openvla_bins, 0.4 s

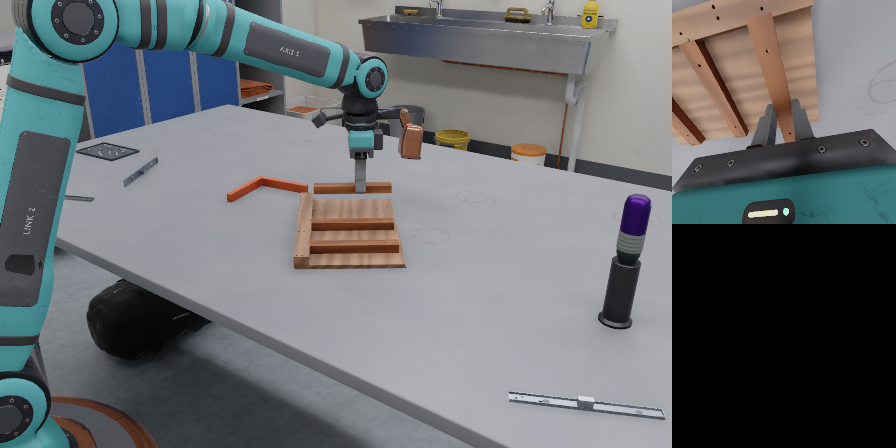R 50 -84 1323, 1 91 40, -1 -40 91, 21. Base. Camera 526, -1 -91 -41

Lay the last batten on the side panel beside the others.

128 133 131 128 128 128 27 128 128 128
